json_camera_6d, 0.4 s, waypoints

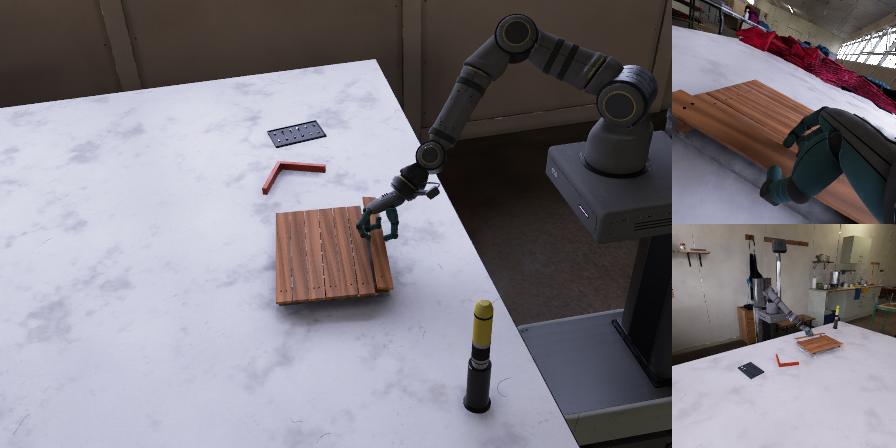R 87 37 1620, -9 98 19, -99 -6 -16, 17, tips 14 18 92, 14 58 92, 5 38 53. Base. Camera 1802, -6 -80 -59
{"arm": {"position": [0.087, 0.037, 1.620], "rotation": [0.146, 0.204, -0.968, -0.985, -0.058, -0.161], "gripper": 0.017, "thumb": [0.014, 0.018, 0.092], "index": [0.014, 0.058, 0.092], "middle": [0.005, 0.038, 0.053]}, "base": [0.000, 0.000, 0.000]}

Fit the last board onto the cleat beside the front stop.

{"arm": {"position": [0.088, 0.045, 1.625], "rotation": [0.148, 0.177, -0.973, -0.985, -0.060, -0.161], "gripper": 0.002, "thumb": [0.014, 0.029, 0.087], "index": [0.017, 0.045, 0.085], "middle": [0.005, 0.038, 0.053]}, "base": [0.000, 0.000, 0.000]}
